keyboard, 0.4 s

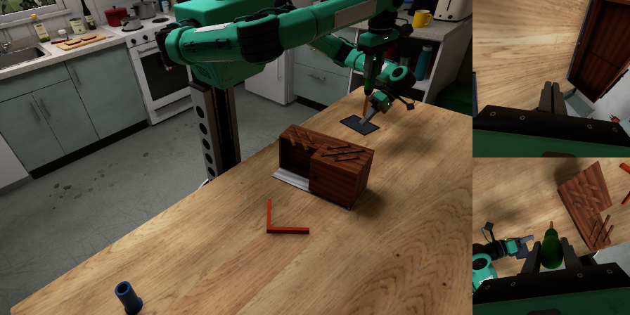R 381 398 881, 0 100 -1, -87 0 -49, 34. L 439 662 1011, -66 72 -23, -53 -66 -53, 2. Base. Camera 1544, -6 61 79, 100 10 0

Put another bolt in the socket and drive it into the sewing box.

R> x34 L> a3 r15 s24 i7 q10 j11 x1
